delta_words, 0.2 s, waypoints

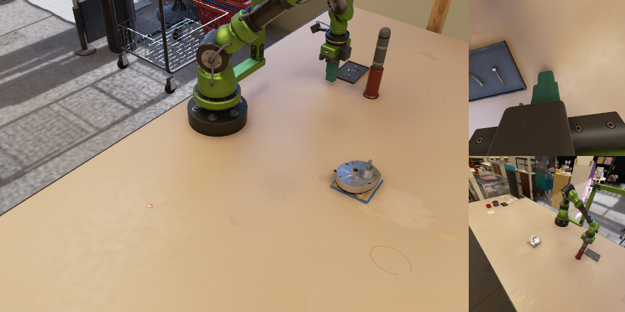R 304 818 1295, 1 100 1, -66 1 -75, 0. Camera 841, 0 66 75, 100 0 0

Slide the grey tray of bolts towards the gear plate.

R right 5 up 23 away 5 ccw 6 open 40
